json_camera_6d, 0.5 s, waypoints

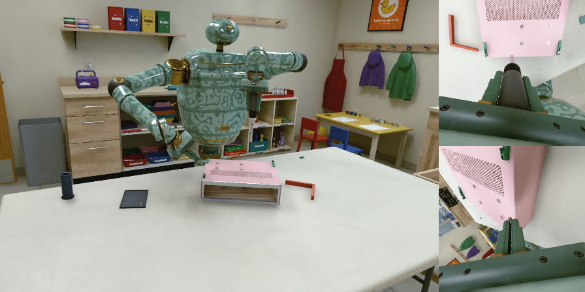R -95 51 1366, 62 55 56, -70 71 8, 2. L 144 -161 1394, -4 96 29, -96 -12 27, 33. Base. Camera 600, 4 -95 -30
{"right": {"position": [-0.095, 0.051, 1.366], "rotation": [0.348, 0.446, -0.824, -0.703, 0.706, 0.085], "gripper": 0.002}, "left": {"position": [0.144, -0.161, 1.394], "rotation": [-0.294, 0.268, -0.918, -0.955, -0.118, 0.271], "gripper": 0.033}, "base": [0.000, 0.000, 0.000]}

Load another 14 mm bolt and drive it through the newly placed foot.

{"right": {"position": [-0.021, 0.021, 1.381], "rotation": [0.633, -0.161, -0.757, -0.156, 0.932, -0.328], "gripper": 0.004}, "left": {"position": [0.133, -0.161, 1.384], "rotation": [-0.292, 0.253, -0.922, -0.956, -0.119, 0.269], "gripper": 0.000}, "base": [0.000, 0.001, 0.000]}
